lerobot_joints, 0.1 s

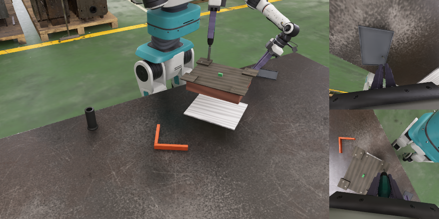R joints 103 35 -83 116 -72 99 -132, 358 -117 325, -3 -1 -100, -57 82 0, 27. L joints 57 40 -71 66 -86 92 59, 434 242 44, -40 -31 -86, 60 -80 1, 8. Torso joints 407. Base. Camera 1045 -1125 802, -56 58 -59, 72 69 0
{"right_j1.pos": 103.2, "right_j2.pos": 35.4, "right_j3.pos": -82.8, "right_j4.pos": 115.9, "right_j5.pos": -72.3, "right_j6.pos": 99.4, "right_j7.pos": -132.0, "right_grip.pos": 21, "left_j1.pos": 56.9, "left_j2.pos": 39.6, "left_j3.pos": -70.6, "left_j4.pos": 66.0, "left_j5.pos": -85.6, "left_j6.pos": 92.2, "left_j7.pos": 59.2, "left_grip.pos": 6, "t1.pos": 406.9, "forward.pos": 0.0, "left.pos": 0.0, "turn_left.pos": 0.0}

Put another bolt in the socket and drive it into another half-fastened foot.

{"right_j1.pos": 103.4, "right_j2.pos": 35.4, "right_j3.pos": -82.6, "right_j4.pos": 115.7, "right_j5.pos": -72.0, "right_j6.pos": 99.6, "right_j7.pos": -132.0, "right_grip.pos": 0, "left_j1.pos": 56.9, "left_j2.pos": 39.6, "left_j3.pos": -70.6, "left_j4.pos": 66.0, "left_j5.pos": -85.6, "left_j6.pos": 92.1, "left_j7.pos": 59.2, "left_grip.pos": 7, "t1.pos": 407.0, "forward.pos": 0.0, "left.pos": -0.1, "turn_left.pos": 0.0}
